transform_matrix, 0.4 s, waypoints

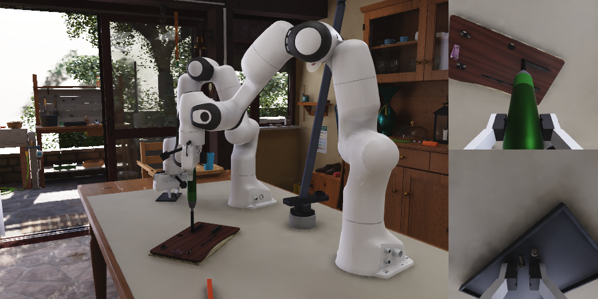R 315 -606 17, 1 0 -100, 97 25 1, 12. L 413 -77 219, 3 -1 -100, -49 -87 -1, 33. Camera 863 1145 487, -42 -90 -14, -90 43 -1
right matrix: -0.253 0.968 0.007 0.315 0.968 0.253 -0.005 -0.606 -0.006 0.006 -1.000 0.017; gripper: 0.012
left matrix: 0.872 -0.489 0.029 0.413 -0.489 -0.872 -0.010 -0.077 0.030 -0.006 -1.000 0.219; gripper: 0.033

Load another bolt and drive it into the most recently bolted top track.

right matrix: -0.251 0.968 0.005 0.315 0.968 0.251 -0.008 -0.606 -0.009 0.003 -1.000 0.017; gripper: 0.004
left matrix: 0.867 -0.497 0.024 0.413 -0.497 -0.868 -0.014 -0.077 0.028 0.000 -1.000 0.219; gripper: 0.000
